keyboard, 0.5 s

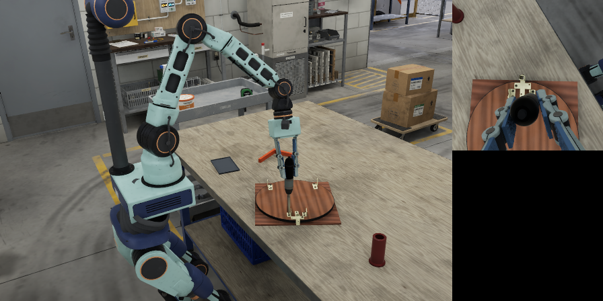R 173 686 1309, 6 95 -31, -98 -1 -22, 30. Base. Camera 1635, -3 41 91, 100 6 0

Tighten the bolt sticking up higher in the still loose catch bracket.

> x15
